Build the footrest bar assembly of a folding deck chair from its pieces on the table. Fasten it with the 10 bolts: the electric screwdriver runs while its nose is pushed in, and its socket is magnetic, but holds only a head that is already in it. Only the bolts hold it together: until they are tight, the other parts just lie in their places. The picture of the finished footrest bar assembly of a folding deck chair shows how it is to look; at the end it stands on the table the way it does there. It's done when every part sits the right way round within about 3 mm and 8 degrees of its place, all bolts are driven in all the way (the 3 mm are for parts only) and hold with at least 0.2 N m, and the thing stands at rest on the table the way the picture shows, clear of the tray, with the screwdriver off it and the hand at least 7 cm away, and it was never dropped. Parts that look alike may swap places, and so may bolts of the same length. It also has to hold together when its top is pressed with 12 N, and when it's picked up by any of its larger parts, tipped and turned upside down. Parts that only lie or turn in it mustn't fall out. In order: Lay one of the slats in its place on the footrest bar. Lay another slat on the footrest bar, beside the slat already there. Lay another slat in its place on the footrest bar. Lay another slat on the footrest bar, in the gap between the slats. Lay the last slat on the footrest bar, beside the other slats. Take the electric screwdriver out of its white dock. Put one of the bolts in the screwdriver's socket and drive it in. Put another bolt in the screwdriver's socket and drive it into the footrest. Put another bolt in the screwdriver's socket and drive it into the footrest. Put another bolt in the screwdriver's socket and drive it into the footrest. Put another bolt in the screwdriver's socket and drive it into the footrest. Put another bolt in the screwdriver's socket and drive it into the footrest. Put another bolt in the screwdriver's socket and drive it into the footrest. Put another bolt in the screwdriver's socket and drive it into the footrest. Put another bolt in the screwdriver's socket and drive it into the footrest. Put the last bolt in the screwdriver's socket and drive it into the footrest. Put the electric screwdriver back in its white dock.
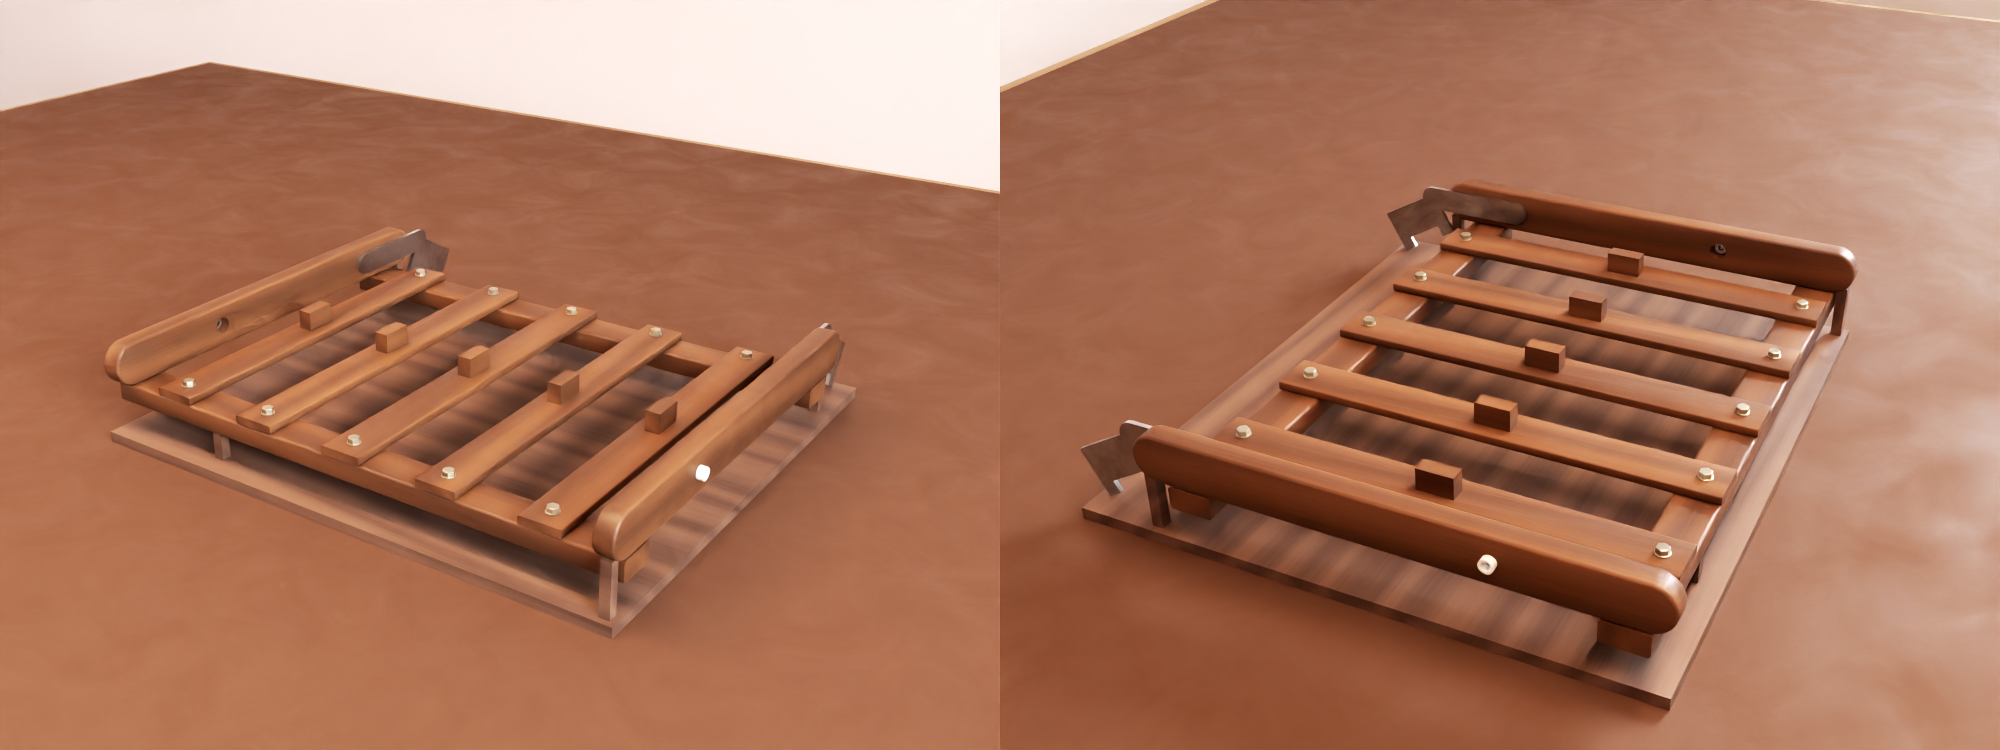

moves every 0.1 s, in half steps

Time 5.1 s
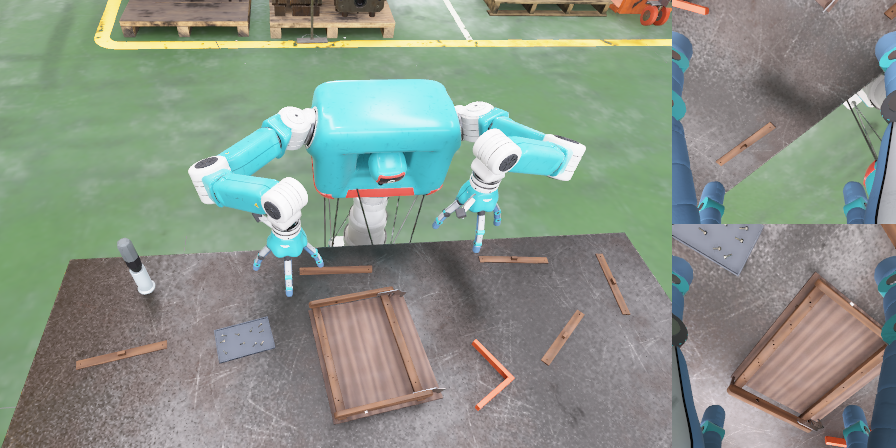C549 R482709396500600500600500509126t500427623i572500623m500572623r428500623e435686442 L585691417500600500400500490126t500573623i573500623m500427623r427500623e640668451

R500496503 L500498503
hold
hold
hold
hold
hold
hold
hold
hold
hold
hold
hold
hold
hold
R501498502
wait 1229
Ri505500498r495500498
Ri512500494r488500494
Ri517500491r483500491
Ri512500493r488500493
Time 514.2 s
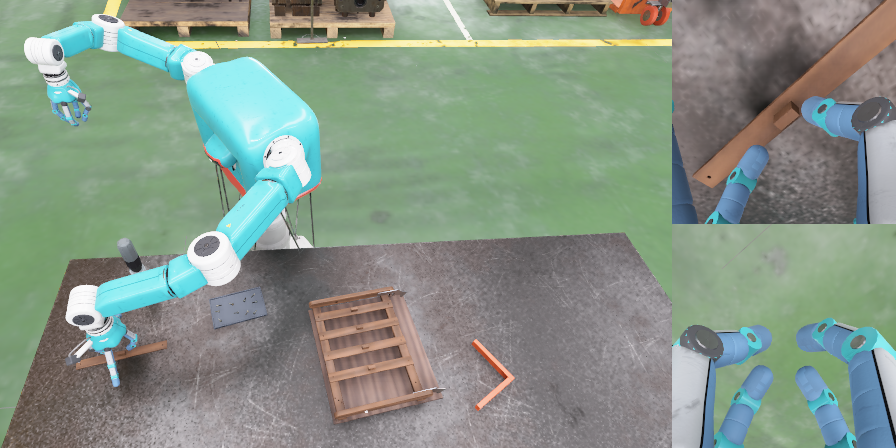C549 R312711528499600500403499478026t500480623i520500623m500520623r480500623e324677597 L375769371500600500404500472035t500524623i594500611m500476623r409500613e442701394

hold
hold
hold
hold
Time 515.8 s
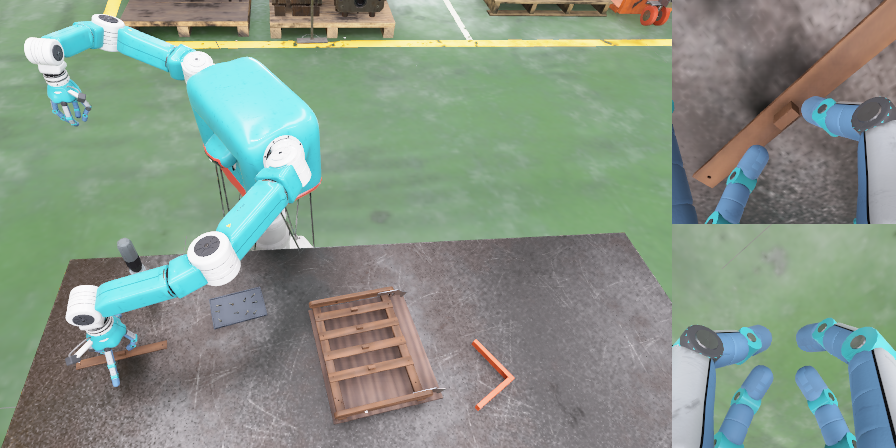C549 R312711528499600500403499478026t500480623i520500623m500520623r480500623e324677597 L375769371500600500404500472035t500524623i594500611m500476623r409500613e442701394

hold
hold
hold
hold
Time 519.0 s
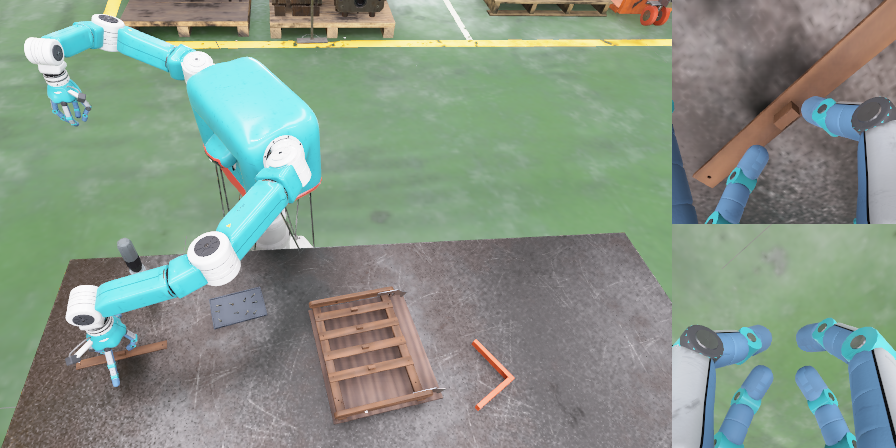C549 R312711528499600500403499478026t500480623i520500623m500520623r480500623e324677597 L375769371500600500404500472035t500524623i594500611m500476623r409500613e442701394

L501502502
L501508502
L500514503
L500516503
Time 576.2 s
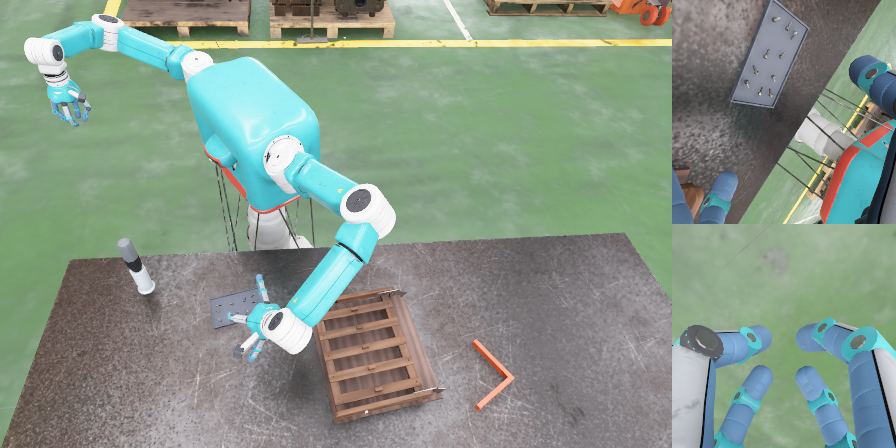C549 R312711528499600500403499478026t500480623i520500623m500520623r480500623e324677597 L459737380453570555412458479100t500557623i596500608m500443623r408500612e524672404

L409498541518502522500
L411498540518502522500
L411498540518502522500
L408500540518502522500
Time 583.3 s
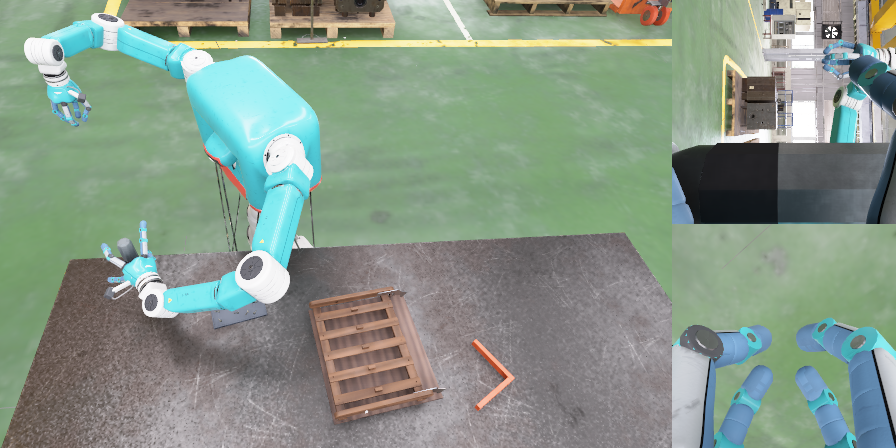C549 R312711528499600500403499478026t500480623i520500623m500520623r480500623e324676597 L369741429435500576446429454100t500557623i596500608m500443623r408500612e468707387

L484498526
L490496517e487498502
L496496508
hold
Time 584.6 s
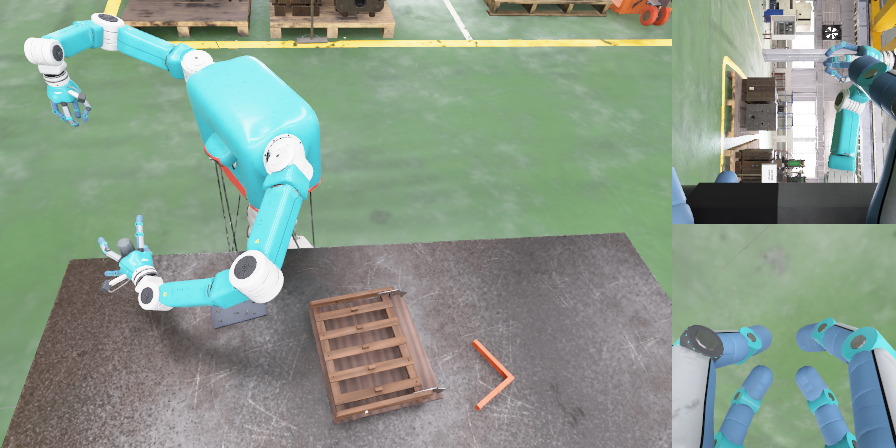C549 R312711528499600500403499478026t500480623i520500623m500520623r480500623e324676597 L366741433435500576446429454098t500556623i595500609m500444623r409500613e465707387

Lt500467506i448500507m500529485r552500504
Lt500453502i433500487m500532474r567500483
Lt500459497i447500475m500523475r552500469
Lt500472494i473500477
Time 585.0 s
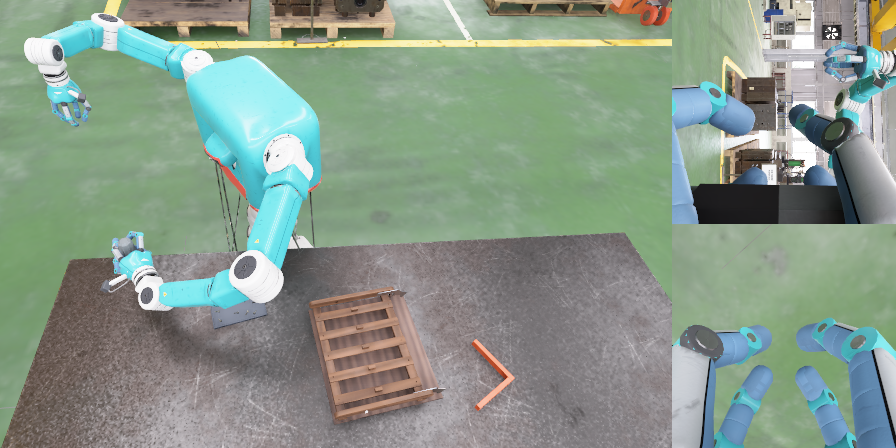C549 R312711528499600500403499478026t500480623i520500623m500520623r480500623e324676597 L366741433435500576446429454018t500509626i526500601m500478598r477500599e465707387

Lt500489497i490500488
Lt500495498m500501496
Lt500496499i497500496m500501496
Lt500495498
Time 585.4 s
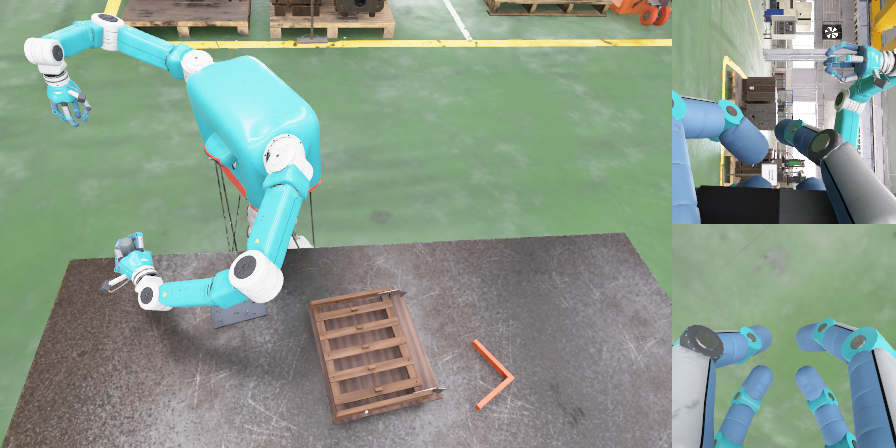C549 R312711528499600500403499478026t500480623i520500623m500520623r480500623e324676597 L366741433435500576446429454007t500501624i520500593m500480592r480500591e465707387

Lt500495498i499500497
Lt500497498
hold
Lt500502501i499500499m500501500r502500499
Lt500501499i487500491m500514491r514500490
Lt500501497i475500474m500525473r525500473
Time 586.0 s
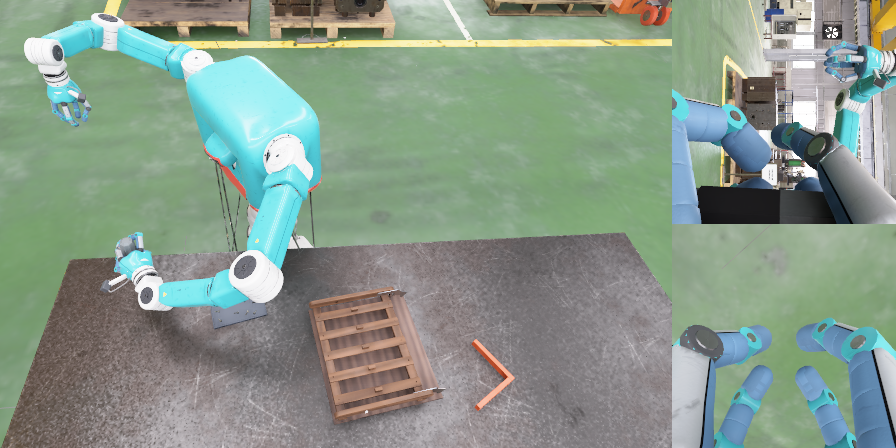C549 R312711528499600500403499478026t500480623i520500623m500520623r480500623e324676597 L366741433435500576446429454002t500499622i517500589m500483590r483500589e465707387

Lt500502494i475500456m500525455r525500455
Lt500503495i488500444m500512441r512500444
Lt500504497i492500440m500502432r505500436
Lt500504498i498500437m500499431r504500437
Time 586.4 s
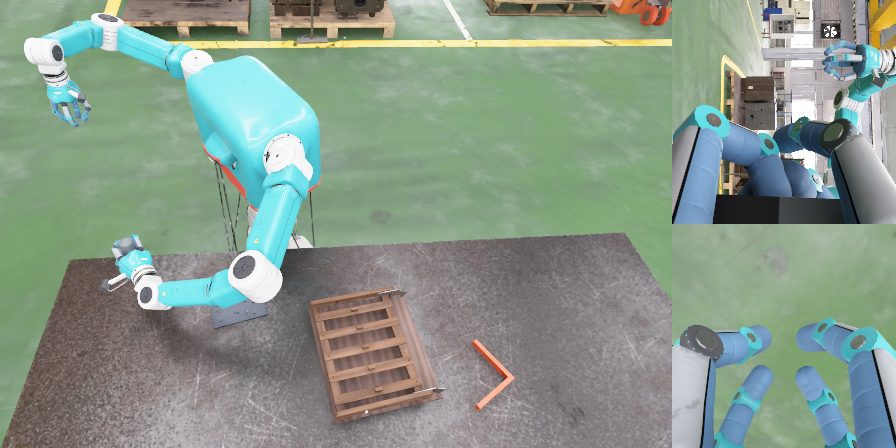C549 R312711528499600500403499478026t500480623i520500623m500520623r480500623e324676597 L366741434435499576446429454000t500501616i507500579m500513577r493500579e465708387

Lt500503499i502500434m500480436r495500432
Li508500431m500470437r491500431
Li507500433m500466438r488500431
Lm500464440r489500432
Lt500499499m500465442r488500432
Li509500435r489500433
Lt500499499i491500441m500482443r507500438
Lt500499500i487500448m500489452r511500445
Lt500499504i483500466m500497468r517500463
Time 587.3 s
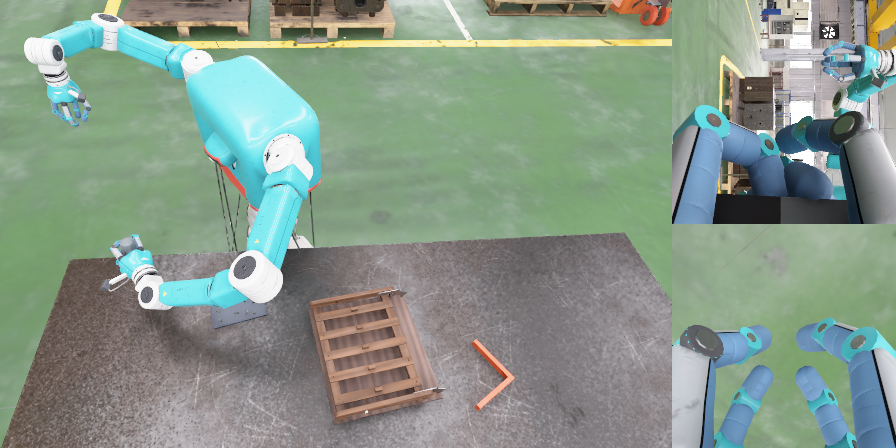C549 R312711528499600500403499478026t500480623i520500623m500520623r480500623e324676597 L366741434435499576447429453000t500503614i507500579m500515575r493500579e465708387

Lt500498506i486500486m500495490r515500483
Lt500497507i498500503m500483508r504500500
Li512500509m500466515r491500510
Lt500501504i512500512m500469515r491500509
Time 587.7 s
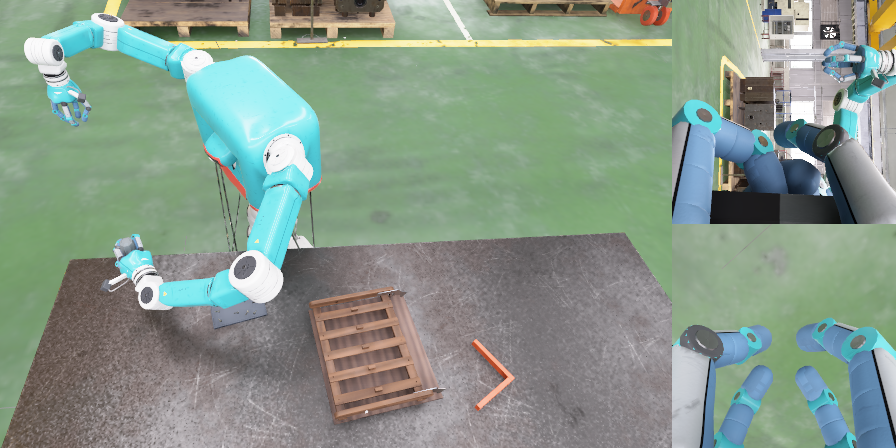C549 R312711528499600500403499478026t500480623i520500623m500520623r480500623e324676597 L366741434435500576447429454000t500500622i509500581m500505587r492500581e465708387

Lt500501502i510500507m500475507r492500508
Lt500498500i506500505m500492500
Lt500498499i502500502m500496498r495500503
Lt500498499i501500502m500498498
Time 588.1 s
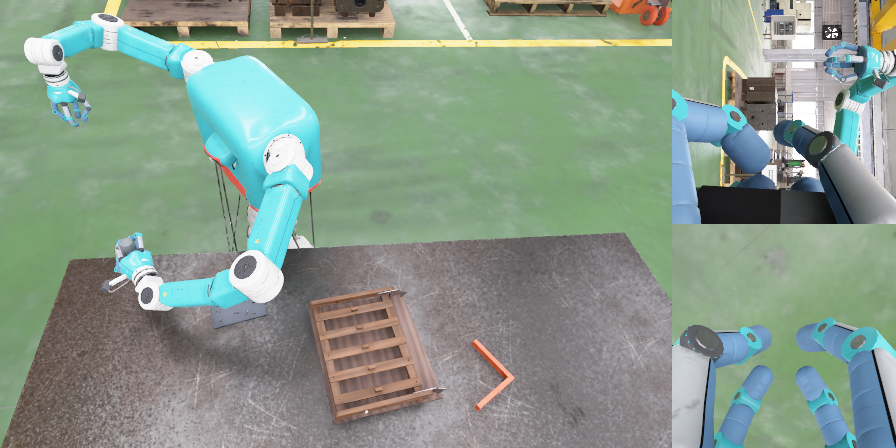C549 R312711528499600500403499478026t500480623i520500623m500520623r480500623e324676597 L366741433435500576446429454004t500500623i519500590m500482591r484500589e465707387

Lr497500502
Lt500499500
hold
Lt500501500
Lt500500499i492500495m500508495r508500495
Lt500500498i478500480m500522480r522500479
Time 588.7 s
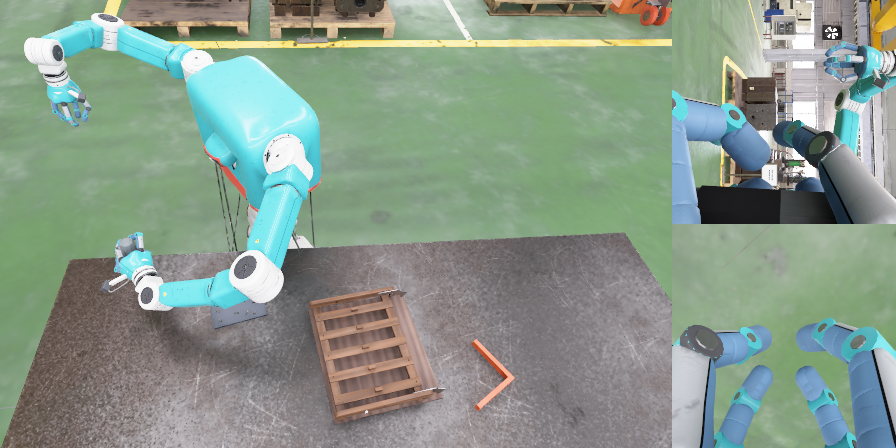C549 R312711528499600500403499478026t500480623i520500623m500520623r480500623e324676597 L366741433435500576446429454005t500500623i518500590m500482590r482500590e465707387

Lt500502495i473500461m500527461r527500461
Lt500500492i483500446m500517446r517500446
Lt500503495i496500436m500508436r503500436
Lt500503497i494500437m500506438r505500436
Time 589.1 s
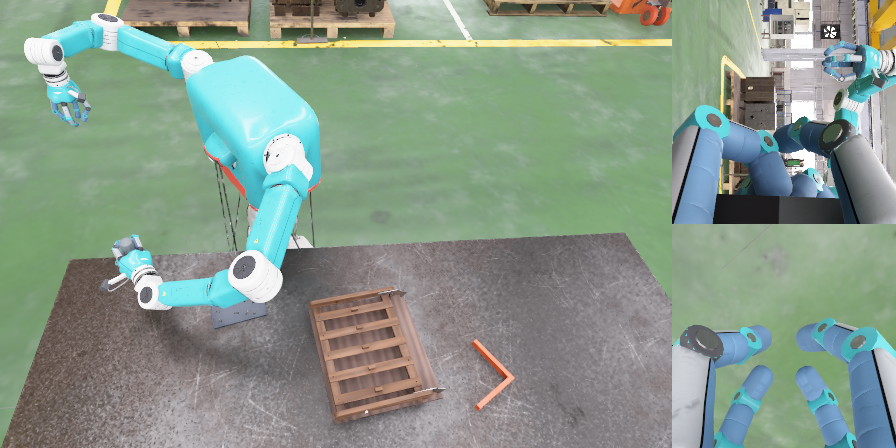C549 R312711528499600500403499478026t500480623i520500623m500520623r480500623e324676597 L366741434435499576447429454000t500500616i507500581m500490579r493500580e465708387

Lt500504500i496500438m500502433r496500432
Lt500502500i494500437m500495431r492500430
Li496500438m500495429r491500428
Lt500499499i494500437m500493431r491500430
Li497500438m500494430r488500431
Li496500439m500492432r489500432
Li494500438m500493431r486500433
Li497500439m500492433r487500435
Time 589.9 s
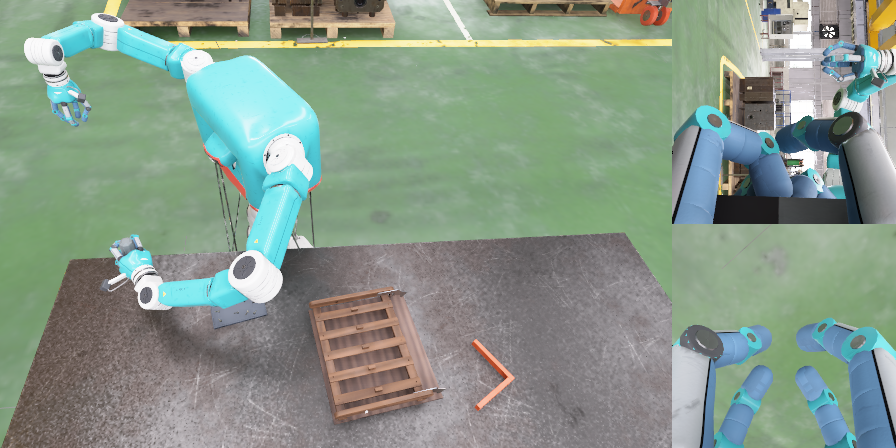C549 R312711528499600500403499478026t500480623i520500623m500520623r480500623e324676597 L366740434435499576447429454000t500503615i507500580m500490579r493500579e465708387

L505496497i496500440m500492432r487500433
L506490498i494500439m500491434r485500435
L504480499i497500438m500492433r486500436
L503466500i496500440m500491435r486500437
L501450502i494500438m500491434r485500437
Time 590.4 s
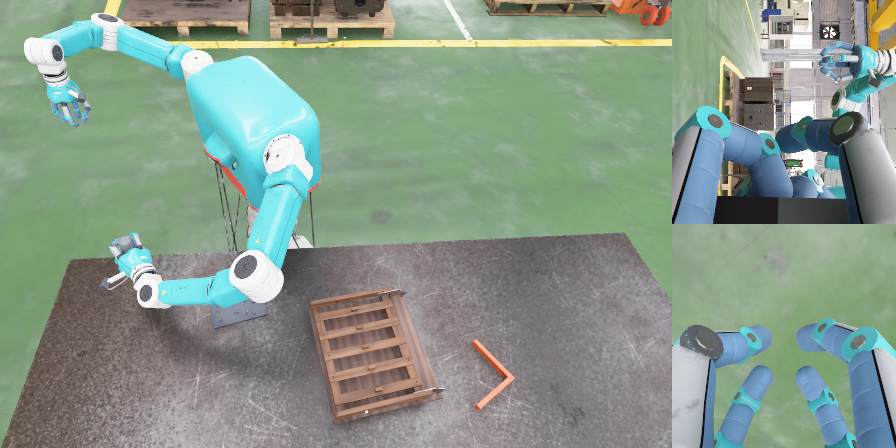C549 R312711528499600500403499478026t500480623i520500623m500520623r480500623e324676597 L366737434435499576447429454000t500503615i506500580m500490579r493500579e466706387

L498440504i493500440m500490436
L498434504i496500439m500490435r486500436
L499430506497500500500i495500440m500489436r486500438
L500426503i497500439m500490436r487500436e506452498
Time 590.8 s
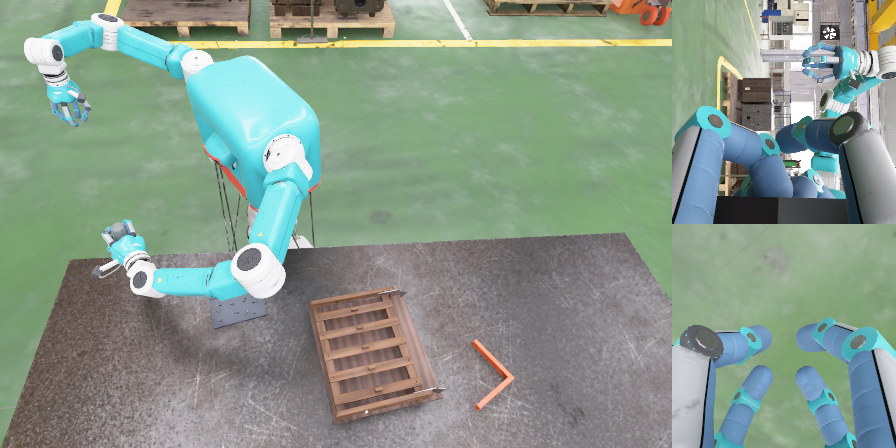C549 R312711528499600500403499478026t500480623i520500623m500520623r480500623e324676597 L365724434435500576447429454000t500503615i506500579m500490578r493500579e468698386

L501430502i496500441m500489437r486500438
L503438500499500498500i494500439r487500436
L503450498i497500439m500488438r486500438
L502462499i496500440m500489437r487500436
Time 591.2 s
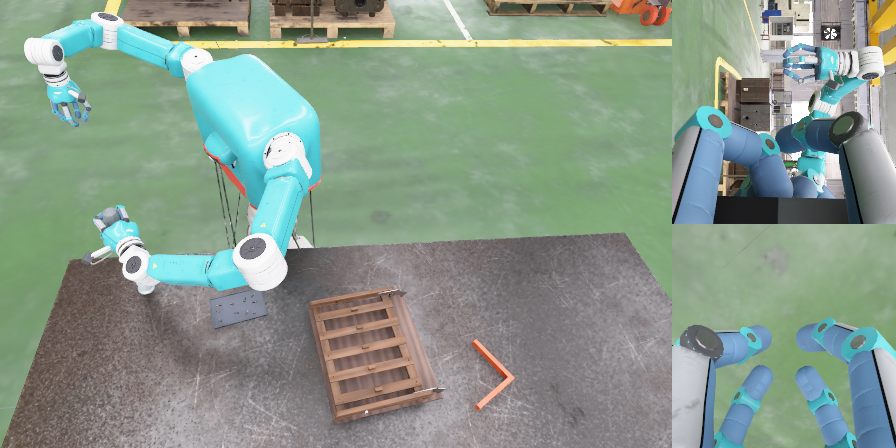C549 R312711528499600500403499478026t500480623i520500623m500520623r480500623e324675597 L365712434435500576446429454000t500503615i506500579m500490578r493500579e469690386

L501476502i494500439m500488439r486500438
Li493500440m500489438r487500436
L503492500i496500439m500488439r486500438
Li495500441m500489438r487500436
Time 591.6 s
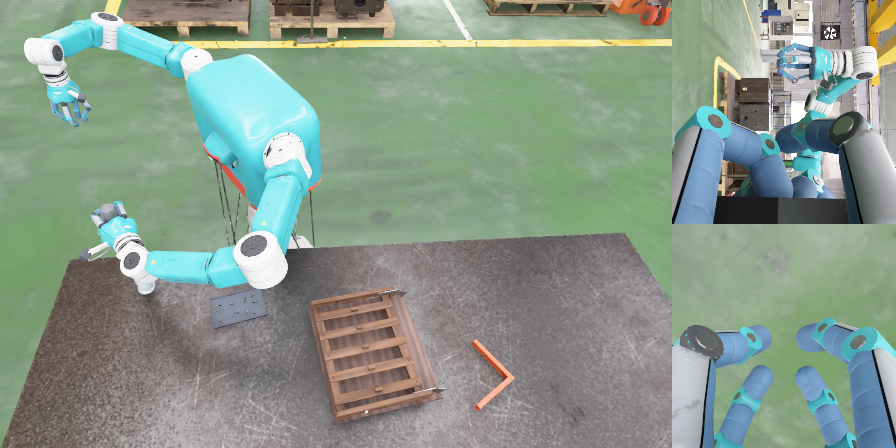C549 R312711528499600500403499478026t500480623i520500623m500520623r480500623e324675597 L365709434435500576446429454000t500503615i506500579m500490578r493500579e470689386

Li497500439m500488439r486500438
Li496500441m500489438r487500436
L501496502i494500439m500488439r486500438
Li497500439m500489438r487500436
Li496500440m500488439r486500438
Li494500439m500489438r487500436
Li493500440m500488439r486500438
Li496500439m500489438r487500436
Li495500441m500488439r486500438
Li497500439m500489438r487500436
Li496500441m500488439r486500438
Li494500439m500489438r487500436
Li497500439m500488439r486500438
Li496500440m500489438r487500436
Li494500439m500488439r486500438
Li493500440m500489438r487500436
Li496500439m500488439r486500438
Li495500441m500489438r487500436
Li497500439m500488439r486500438
Li496500441m500489438r487500436
Li494500439m500488439r486500438
Li497500439m500489438r487500436
Li496500440m500488439r486500438
Li494500439m500489438r487500436
Li493500440m500488439r486500438
Li496500439m500489438r487500436
Li495500441m500488439r486500438
Li497500439m500489438r487500436
Li496500441m500488439r486500438
Li494500439m500489438r487500436
Li497500439m500488439r486500438
Li496500440m500489438r487500436
Li494500439m500488439r486500438
Li493500440m500489438r487500436
Li496500439m500488439r486500438
Li495500441m500489438r487500436
Li497500439m500488439r486500438
Li496500441m500489438r487500436
Li494500439m500488439r486500438
Li497500439m500489438r487500436
Li496500440m500488439r486500438
Li494500439m500489438r487500436
Li493500440m500488439r486500438
Li496500439m500489438r487500436
Li495500441m500488439r486500438
Li497500439m500489438r487500436
Li496500441m500488439r486500438
Li494500439m500489438r487500436
Li497500439m500488439r486500438
Li496500440m500489438r485500439
Li494500439m500488439r486500438
Li494500440m500489438
Li496500439m500488439
Li495500441m500489438r487500437
Li497500439m500488439r486500439
Li496500441m500489438r486500438
Li494500439m500488439r487500437
Li497500439m500489438r486500439
Li496500440m500488439r486500438
Li494500439m500489438r487500437
Li494500440m500488439r486500439
Li496500439m500489438r486500438
Li495500441m500488439r487500437
Li497500439m500489438r486500439
Li496500441m500488439r486500438
Li494500439m500489438r487500437
Rt500493502i510500503m500506502r490500503 Li497500439m500488439r486500439
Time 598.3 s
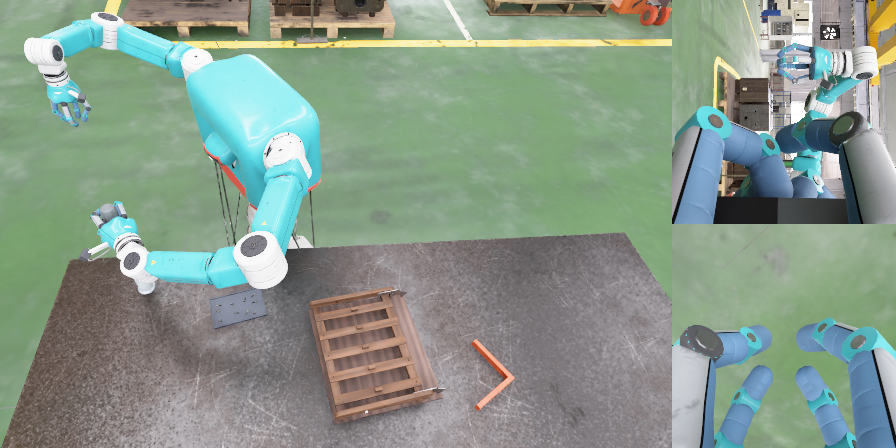C549 R312711528499600500403499478026t500480623i520500623m500520623r480500623e324675597 L365709434435500576446429454000t500503615i506500579m500490578r493500579e470689386

Rt500477505i530500505m500522505r468500505 Li496500440m500489438r486500438
Rt500461503i560500495m500540503r448500499 Li494500439m500488439r487500437
Rt500455498i563500486m500545498r436500484 Li494500440m500489438r486500439
Ri548500482m500534495r456500485 Li496500439m500488439r486500438
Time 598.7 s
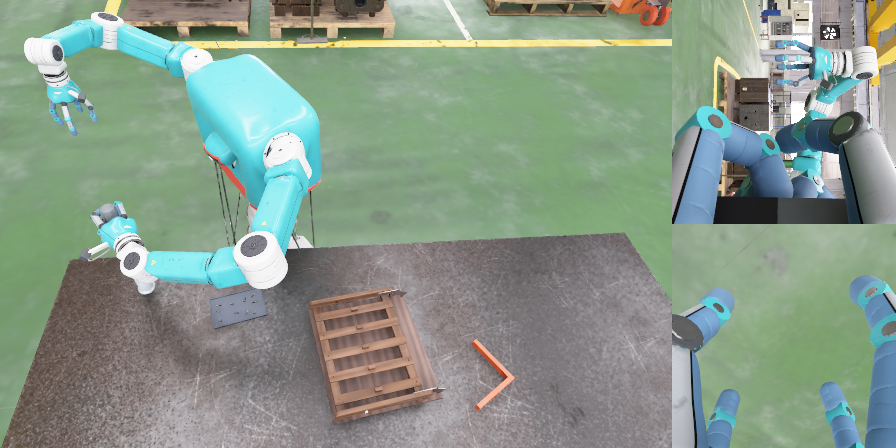C549 R312711528499600500403499478096t500444627i570500624m500554628r434500625e324675597 L365709434435500576446429454000t500503615i506500579m500490578r493500579e470689386

Rt500482495 Li495500441m500489438r487500437
Rt500494498i510500492r489500492 Li497500439m500488439r486500439
Ri505500495r491500493 Li496500441m500489438r486500438
Li494500439m500488439r487500437
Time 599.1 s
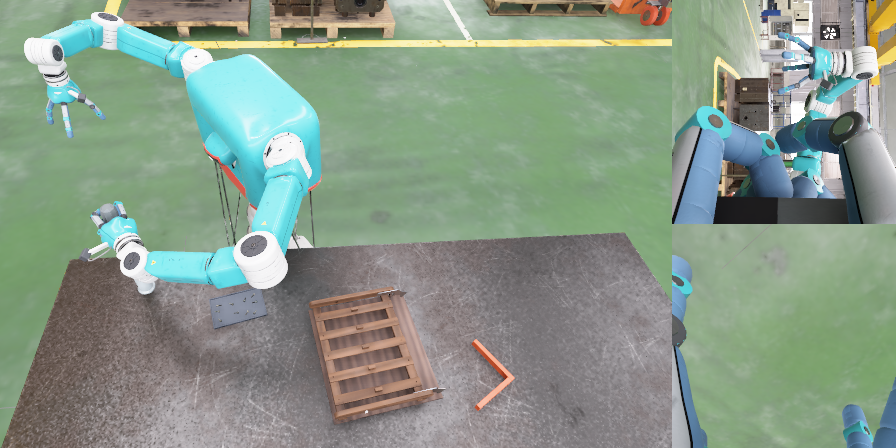C549 R312711528499600500403499478126t500427623i594500610m500572623r408500612e324675597 L365709434435500576446429454000t500503615i506500579m500490578r493500579e470689386

Rt500501500 Li497500439m500489438r486500439
Ri501500500r499500499 Li496500440m500488439r486500438
Li494500439m500489438r487500437
Li494500440m500488439r486500439
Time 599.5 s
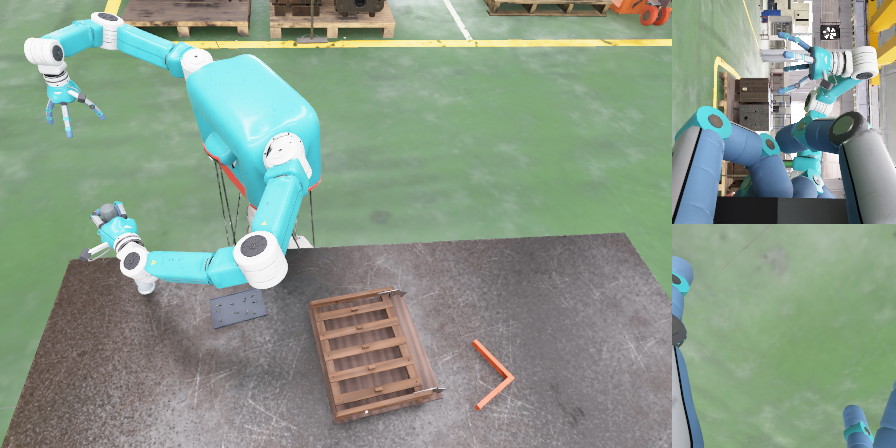C549 R312711528499600500403499478126t500428623i597500608m500572623r404500609e324675597 L365709434435500576446429454000t500503615i506500579m500490578r493500579e470689386

Li496500439m500489438r486500438
Li495500441m500488439r487500437
Li497500439m500489438r486500439
Ri500500499 Li496500441m500488439r486500438
Li494500439m500489438r487500437
Ri501500499 Li497500439m500488439r486500439
Ri503500497 Li496500440m500489438r486500438
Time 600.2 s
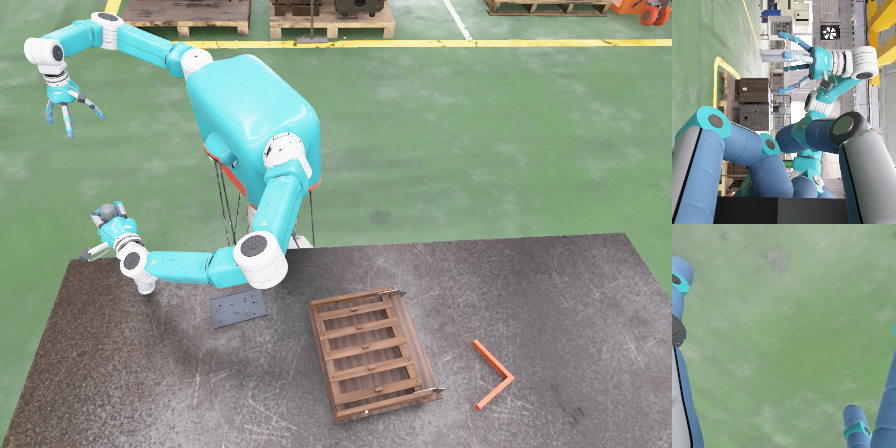C549 R312711528499600500403499478126t500428623i594500611m500572623r404500608e324675597 L365709434435500576446429454000t500503615i506500579m500490578r493500579e470689386

Ri503500497 Li494500439m500488439r487500437
Ri503500497 Li494500440m500489438r486500439
Ri503500497 Li496500439m500488439r486500438
Li495500441m500489438r487500437
Li497500440m500488439r486500439
Li496500441m500489438r486500438
Li494500439m500488439r487500437
Li497500439m500489438r486500439
Li496500440m500488439r486500438
Li494500439m500489438r487500437
Li494500440m500488439r486500439
Li496500439m500489438r486500438
Li495500441m500488439r487500437
Li497500440m500489438r486500439
Li496500441m500488439r486500438 B499500501
R502496496 L506494498i494500439m500489438r487500437 B494500508
R502496482500496500500 L518494490499496498500i497500439m500488439r486500439 B483500522
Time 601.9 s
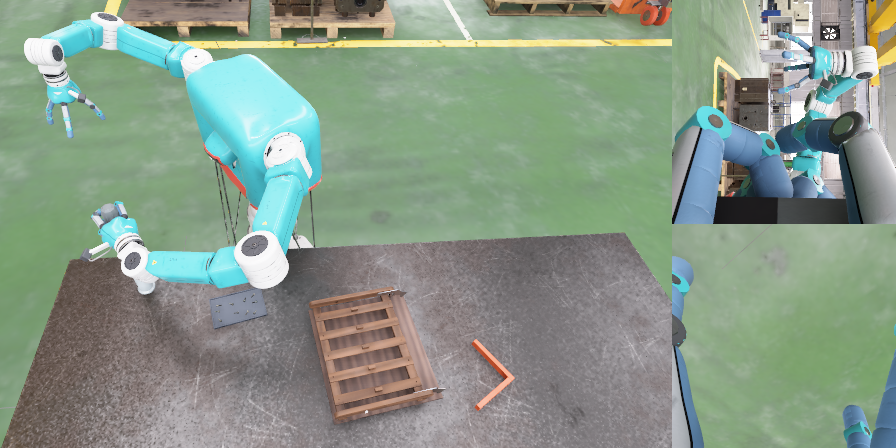C549 R312711527500600500403500477126t500428623i594500611m500572623r404500608e325675597 L367709434434500575447429454000t500503615i506500579m500490578r493500579e472689387

R506494464500492500500 L535494480497492500500i496500440m500489438r486500438 B472499537
R513492452500488503500 L548492474498488501500i494500439m500488439r487500437 B462500550
R514496444500488503500 L549494468500488500500i494500440m500489438r486500439 B454501561
R514498444500490500500 L548498471499490498500i496500439m500488439 B449501573
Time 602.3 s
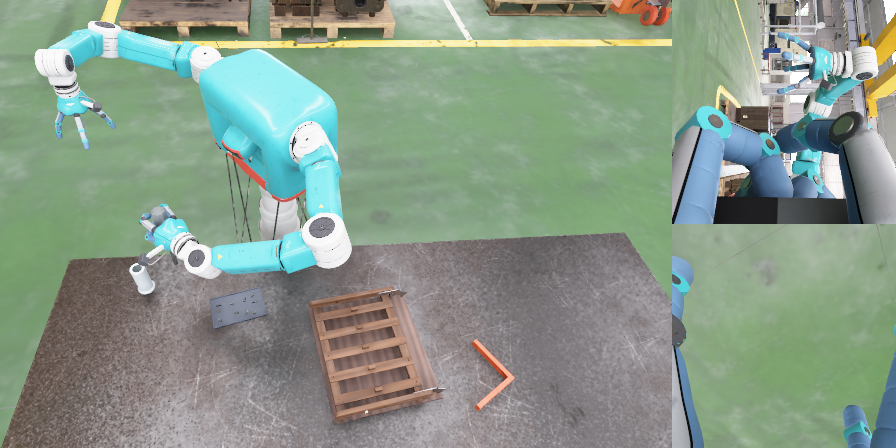C549 R327711512499600500409499459126t500428623i594500611m500572623r404500608e328676582 L398709431421500561457429444000t500503615i506500579m500490578r493500579e510688403

R519496447500490500500 L549496476497490500500i495500441m500489438r486500438 B446502581
R521498456500490500500 L542496480497490500500i497500440m500488439 B446503586
R516498467498492501500 L532496487499494498500i496500441m500489438 B450504589
R509496481 L520496493i494500439m500488439 B456505584
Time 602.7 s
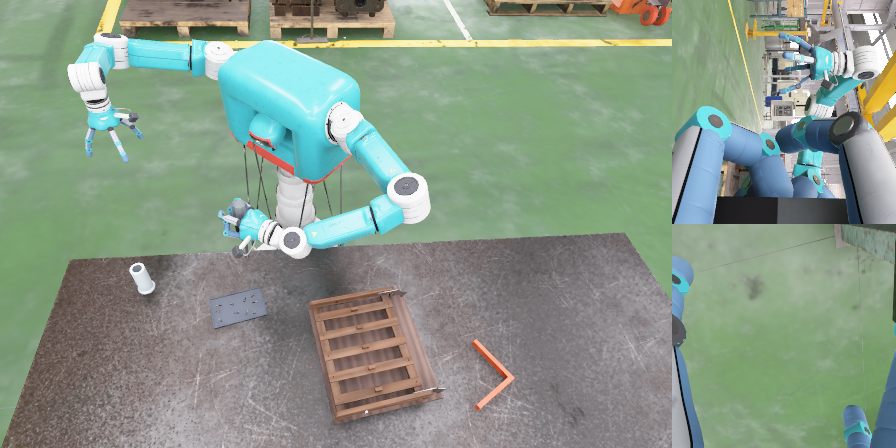C549 R353710499499600500421499438126t500428623i594500611m500572623r404500608e338676566 L442709436409501541471429436000t500503615i506500579m500490578r493500579e556686435

R498498501 L497496500i497500439m500489438e497494500 B463506576
R489498520499504498500 L477496506500504500500i496500440m500488439 B473508563
R478500535499510498500 L460496509500508500500i495500439m500489438 B486509548
R473500541502512499500 L450498506499510498500i494500440m500488439 B499510539
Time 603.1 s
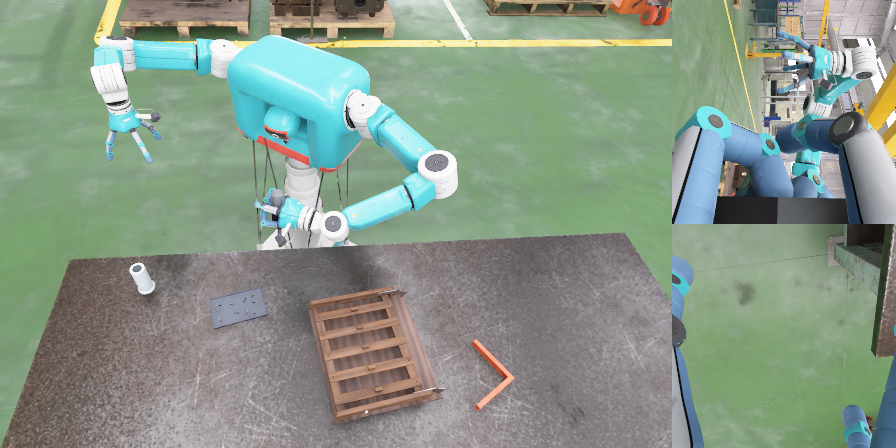C549 R365710497499600499428499431126t500428623i594500611m500572623r404500608e342676563 L459709444405500532478429433000t500503615i506500579m500490578r493500579e573687453

R476498536503510500500 L458498503499510498500i496500439m500489438 B514511532
R477498530500508500500 L463498504500508497500i495500441m500488439 B528511526
R482500523500506500500 L470498502500506497500i497500440m500489438e472498485 B541511525
R490500510 Li496500441m500488439 B550512532
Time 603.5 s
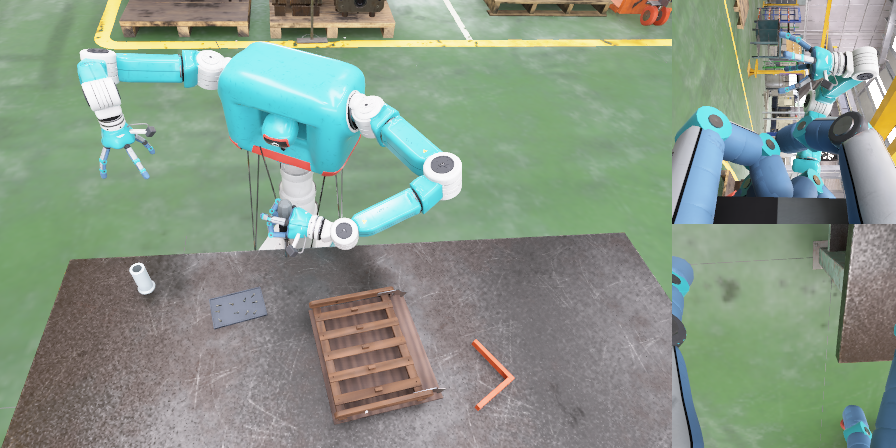C549 R365711477499600499434499425126t500428623i594500611m500572623r404500608e335676539 L463709431403500523483429432000t500503615i506500579m500490578r493500579e576688452

R503498493502498499500 L505498497i494500439m500489438 B554512538
R509496489 L516498499499496498500i497500439m500488439 B555513538
L511494502499498498500i496500440m500489438 B551515532
R500496507 L497494502500502500500i495500439m500488439 B543516523
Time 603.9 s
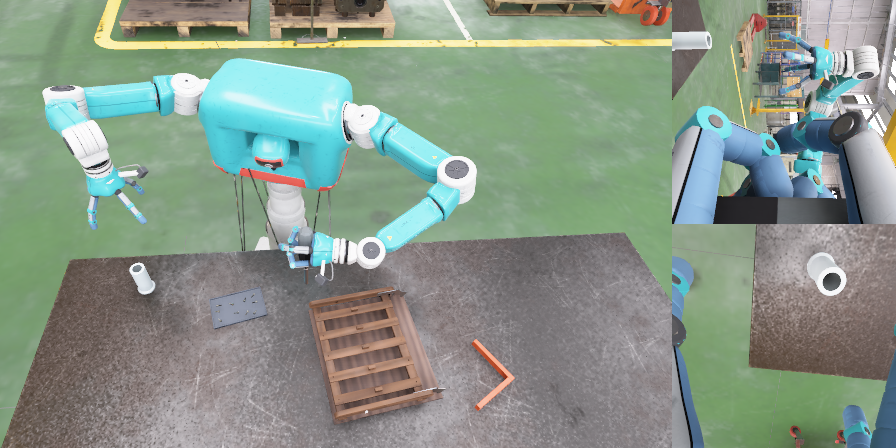C549 R373711434500600500449500414126t500428623i594500611m500572623r404500608e332676491 L478709408400501505496429430000t500503615i506500579m500490578r493500579e585688450

R491496521498506501500 L484494501500506500500i494500440m500489438 B531517510
R480494534498510501500 L471492501499508498500i496500439m500488439 B517518495
R471494545500512500500 L460492501499512498500i495500441m500489438
R469494543500510500500 L458492503499512498500i497500440m500488439
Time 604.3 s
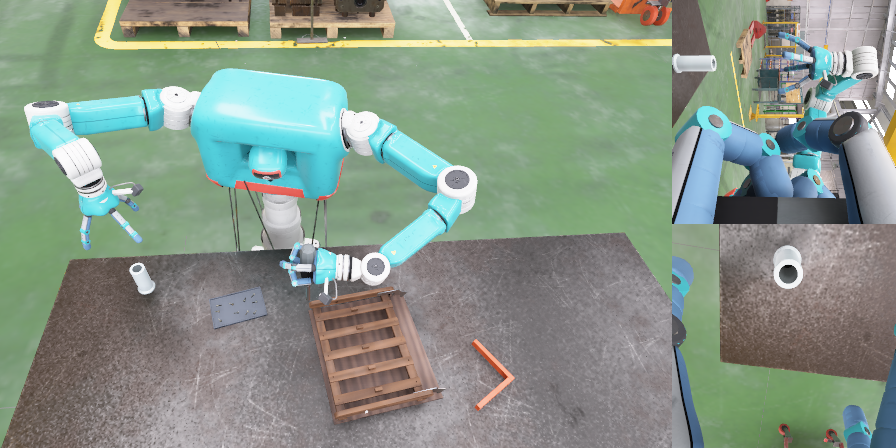C549 R371711426499600500446499416126t500428623i594500611m500572623r404500608e328676482 L475709397400500508495429430000t500503615i506500579m500490578r493500579e581689440

L475494503i496500441m500489438
R507498495500498500500 L510498500500498497500i494500439m500488439
R515496487 L521498502502494499500i497500439m500489438e514492510
R507496493500498500500e508498490 L511496505i496500440m500488439
